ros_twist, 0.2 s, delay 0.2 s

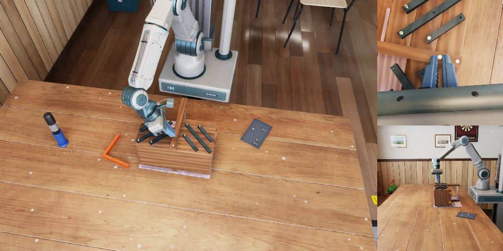R 528 36 995, -11 49 -87, 95 31 5, 6. Base. Camera 1179 246 1937, -59 -13 -80, -22 98 0

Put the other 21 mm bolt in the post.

twist: {linear: {x: -0.002, y: 0.001, z: -0.001}, angular: {x: 0.00, y: 0.00, z: 0.00}}
gripper: {position: 0.000}
cmd_vel: {linear: {x: 0.000, y: 0.000}, angular: {z: 0.00}}
